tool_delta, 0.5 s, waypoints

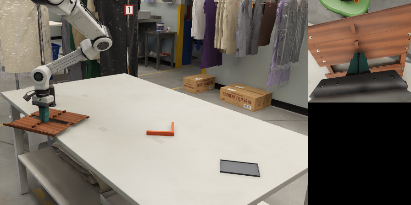R -524 607 1520, 0 100 0, -92 0 40, 7. Base. Camera 644, 1 32 95, 100 -3 0

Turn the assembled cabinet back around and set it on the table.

R408381501500500552493
